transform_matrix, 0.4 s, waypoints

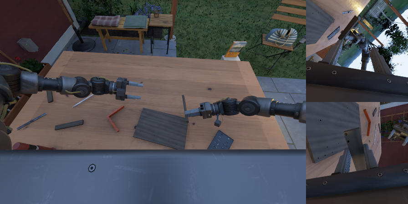R 388 -196 121, 0 91 -41, 0 41 91, 29. L 482 71 206, 0 -97 -24, 47 -21 86, 64. Base. Head 0 60. Camera 117 -1 728, 50 0 -87, 0 -100 0
right matrix: -1.000 -0.003 -0.005 0.388 -0.006 0.413 0.911 -0.196 -0.001 0.911 -0.413 0.121; gripper: 0.029
left matrix: 0.884 0.467 0.000 0.482 0.113 -0.215 -0.970 0.071 -0.453 0.858 -0.243 0.206; gripper: 0.064
base: 0.000 0.000 0.000
head: -0.002 1.048

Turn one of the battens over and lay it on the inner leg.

right matrix: -1.000 0.001 0.000 0.391 0.000 0.165 0.986 -0.080 0.001 0.986 -0.165 0.134; gripper: 0.017
left matrix: 0.998 0.063 0.005 0.464 0.007 -0.030 -1.000 0.047 -0.063 0.998 -0.030 0.149; gripper: 0.060
head: 0.001 1.046
